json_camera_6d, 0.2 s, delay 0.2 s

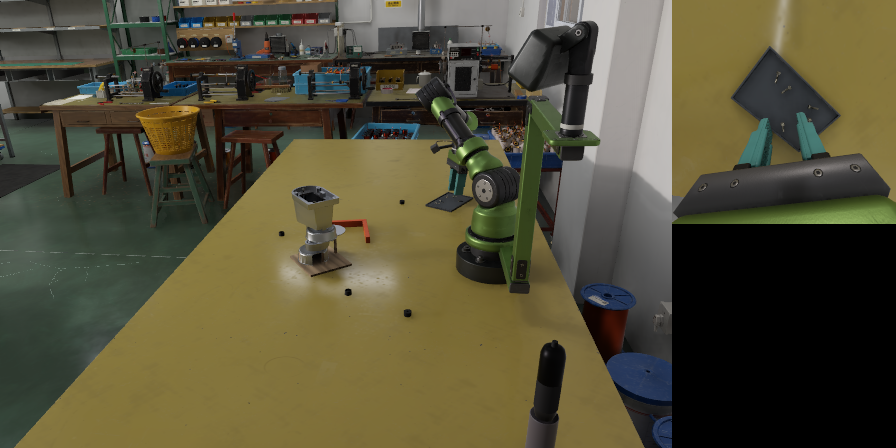R 394 -115 1762, -6 93 37, -21 -38 90, 36. Camera 648, -4 -92 -39
{"arm": {"position": [0.394, -0.115, 1.762], "rotation": [-0.976, 0.018, -0.216, -0.207, -0.375, 0.904], "gripper": 0.036}}

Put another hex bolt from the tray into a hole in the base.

{"arm": {"position": [0.394, -0.110, 1.762], "rotation": [-0.982, 0.008, -0.190, -0.179, -0.378, 0.908], "gripper": 0.011}}
